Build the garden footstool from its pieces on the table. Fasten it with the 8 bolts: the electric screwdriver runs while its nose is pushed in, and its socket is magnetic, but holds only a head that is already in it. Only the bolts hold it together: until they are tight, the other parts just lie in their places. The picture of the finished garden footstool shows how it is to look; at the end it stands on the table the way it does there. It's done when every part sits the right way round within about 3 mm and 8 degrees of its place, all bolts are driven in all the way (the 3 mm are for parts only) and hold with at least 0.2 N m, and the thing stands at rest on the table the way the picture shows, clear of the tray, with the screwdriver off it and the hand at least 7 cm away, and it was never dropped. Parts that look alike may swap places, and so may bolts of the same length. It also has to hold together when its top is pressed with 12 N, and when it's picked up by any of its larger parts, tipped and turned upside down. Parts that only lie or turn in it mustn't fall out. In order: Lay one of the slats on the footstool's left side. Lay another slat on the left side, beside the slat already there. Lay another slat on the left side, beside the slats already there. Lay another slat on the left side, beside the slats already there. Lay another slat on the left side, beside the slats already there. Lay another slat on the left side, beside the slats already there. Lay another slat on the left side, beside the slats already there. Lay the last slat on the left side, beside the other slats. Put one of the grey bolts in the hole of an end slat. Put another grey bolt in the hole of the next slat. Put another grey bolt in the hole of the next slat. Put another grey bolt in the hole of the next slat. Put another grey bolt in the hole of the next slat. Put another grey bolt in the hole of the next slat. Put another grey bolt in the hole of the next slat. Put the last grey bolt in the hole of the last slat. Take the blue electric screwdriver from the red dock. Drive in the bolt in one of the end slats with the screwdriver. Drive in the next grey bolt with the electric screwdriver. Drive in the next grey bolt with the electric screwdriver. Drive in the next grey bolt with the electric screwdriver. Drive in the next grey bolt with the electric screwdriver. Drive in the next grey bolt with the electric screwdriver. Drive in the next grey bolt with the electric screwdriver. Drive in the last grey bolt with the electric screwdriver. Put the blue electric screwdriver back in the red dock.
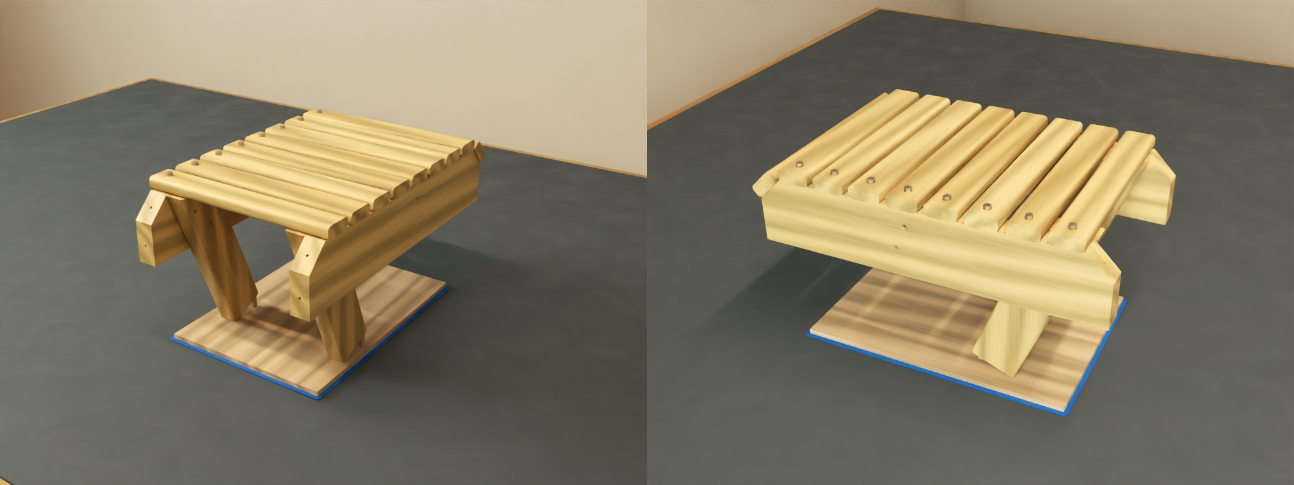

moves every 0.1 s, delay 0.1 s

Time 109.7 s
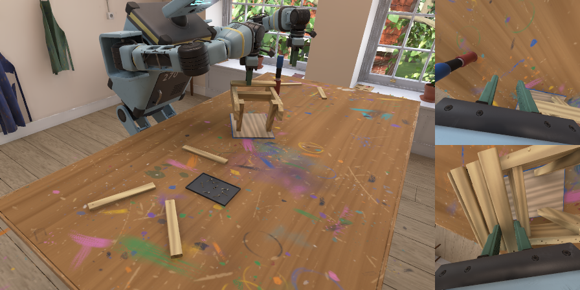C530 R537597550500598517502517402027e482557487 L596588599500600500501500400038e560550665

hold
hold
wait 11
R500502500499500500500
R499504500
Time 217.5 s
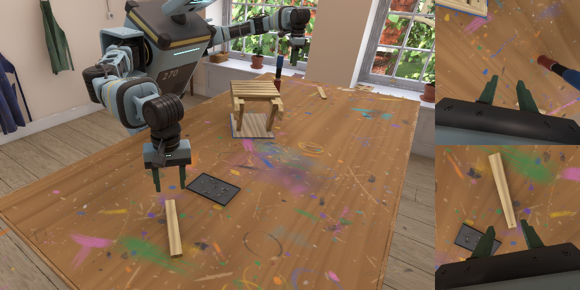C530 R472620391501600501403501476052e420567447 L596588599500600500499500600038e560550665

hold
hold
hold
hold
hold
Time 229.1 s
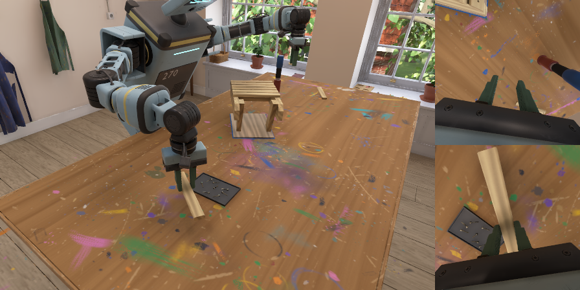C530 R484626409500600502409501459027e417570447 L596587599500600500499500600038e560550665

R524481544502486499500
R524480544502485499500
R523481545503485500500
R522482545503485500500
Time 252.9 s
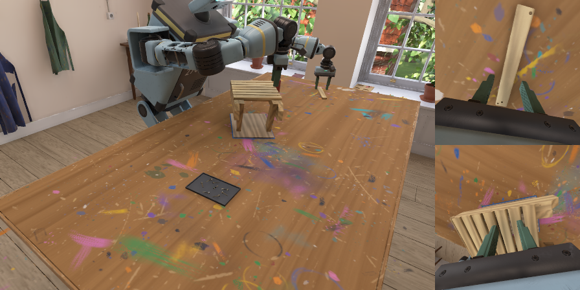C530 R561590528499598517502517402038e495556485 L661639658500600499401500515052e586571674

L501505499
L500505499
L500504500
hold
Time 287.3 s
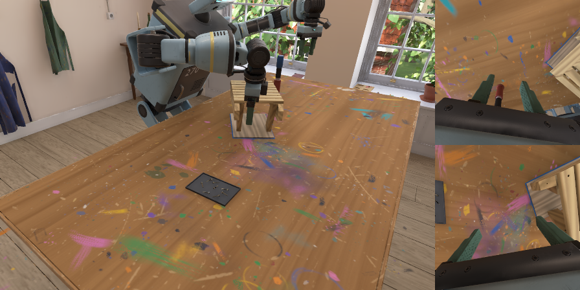C530 R529602468501599517521483596110e452547463 L609575596500600499409499458052e586541667

R478516460495510501500
R478518459495510501500
R479517458495509501500
R478517459496509501500
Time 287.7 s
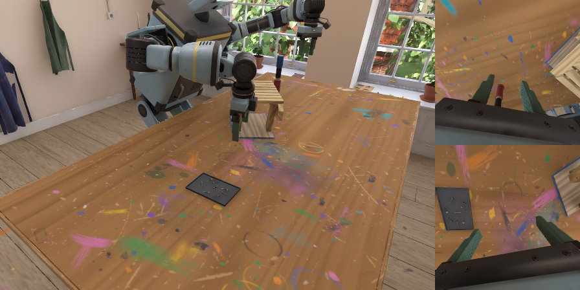C530 R520610450501599510535490593110e444550461 L609575596500600499409499458052e586541667

R478516460496509501500e489504498
R478516460496508501500
R479516460496508501500
R480517461496507501500
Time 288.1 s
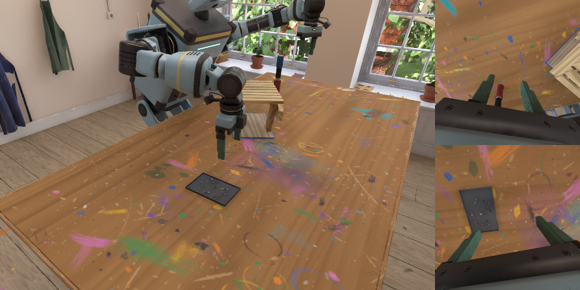C530 R510617433501600505547496588110e440553461 L609575596500600499409499458052e586540667

R483514464496506500500
R484512470497505500500
R487509478498503500500
R493504489
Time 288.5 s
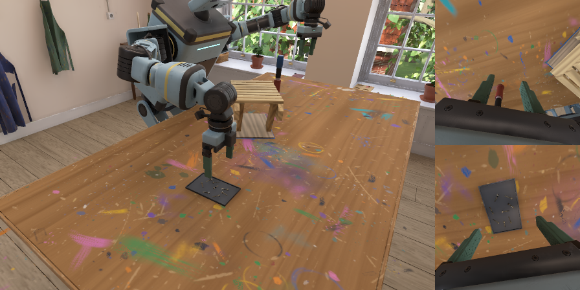C530 R504622419501600501553499585110e439556460 L609575596500600499409499458052e586540667

R498501497
hold
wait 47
R500501500
R498509502500501500500
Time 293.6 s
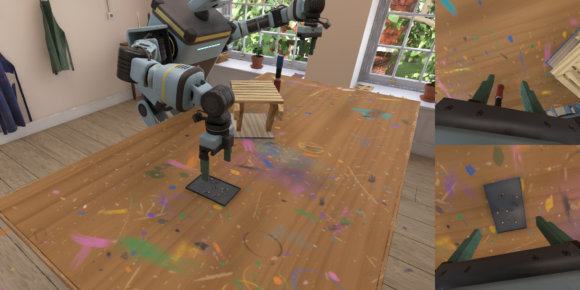C530 R503623419501600500553499585110e439556460 L609575596500600499409499458052e586540667

R496518504
R495527505500501500500
R496531505
R497528504
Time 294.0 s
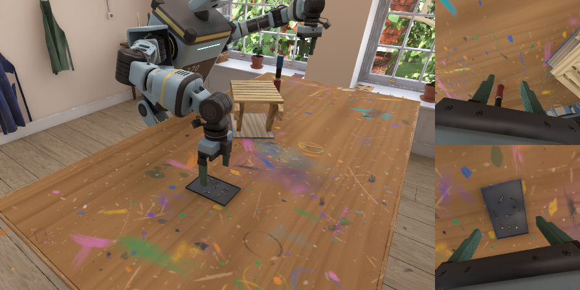C530 R501632420501600500554500584110e438560460 L609575596500600499409499458052e586540667

R498521503
R498515502e500502500
R499511501
R500506501
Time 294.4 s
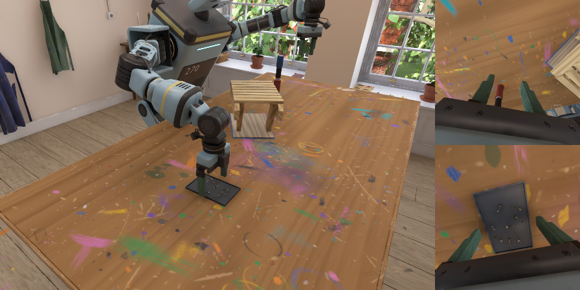C530 R500640421501600500554500584110e438562460 L609575596500600499409499458052e586541667

R500505500
R499504500
R500503500
hold
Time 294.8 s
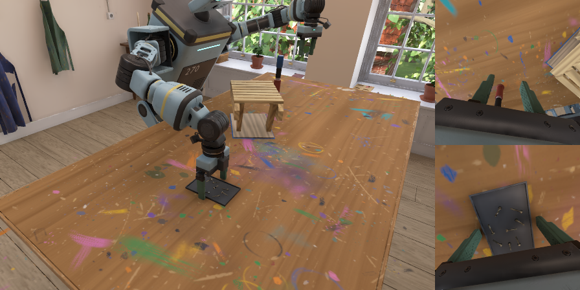C530 R500642422501600500554499584110e438563460 L609575596500600499409499458052e586541667

hold
R500500500500501500460
R500500500500501500460
R500500500500500500460
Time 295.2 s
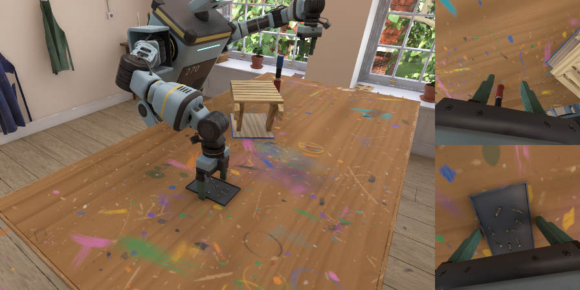C530 R500643421501600500555499584101e438563460 L609575596500600499409499458052e586541667

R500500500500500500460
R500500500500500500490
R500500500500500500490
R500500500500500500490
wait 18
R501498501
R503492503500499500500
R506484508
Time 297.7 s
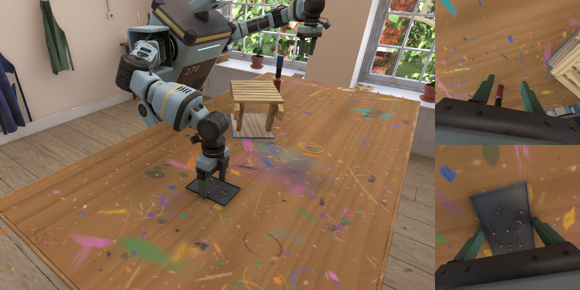C530 R500642422500600500555500584096e438563460 L609575596500600499409499458052e586541667

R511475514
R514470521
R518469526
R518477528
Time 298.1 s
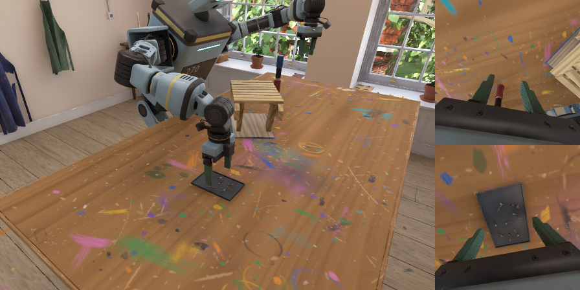C530 R506631430501600500554500584097e437558460 L609575596500600499409499458052e586541667

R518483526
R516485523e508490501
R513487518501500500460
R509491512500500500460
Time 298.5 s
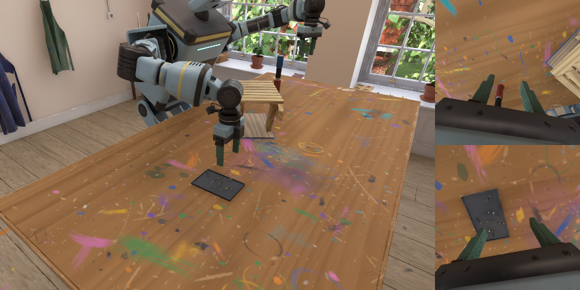C530 R513623440501600500554499584078e440554460 L609575596500600499409499458052e586540667

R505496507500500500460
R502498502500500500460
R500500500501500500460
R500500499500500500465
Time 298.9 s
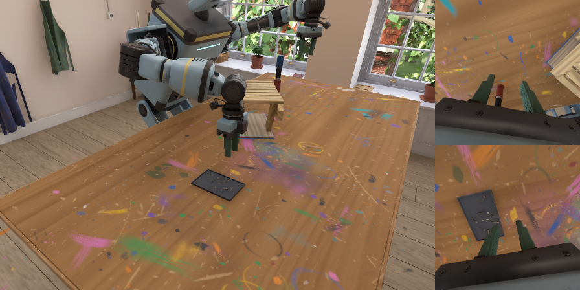C530 R515622442501600500554499584020e441554461 L609575596500600499409499458052e586540667

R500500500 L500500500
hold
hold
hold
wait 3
